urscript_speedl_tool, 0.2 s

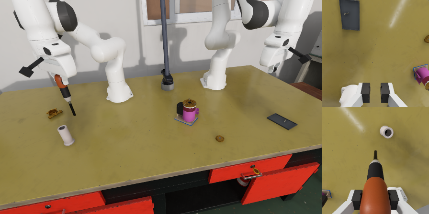R -403 243 568, -2 100 -1, -86 -1 50, 35. L 485 271 667, 0 100 -1, -84 0 -54, 14. Camera 563, -2 56 83, 100 4 0

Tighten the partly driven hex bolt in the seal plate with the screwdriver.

speedl(in_tool([-0.169, -0.165, -0.015, 0.00, 0.00, 0.00]), a=5) # right
rq_move(163) # right
speedl(in_tool([0.000, 0.000, 0.000, 0.00, 0.00, 0.00]), a=5) # left
rq_move(210) # left
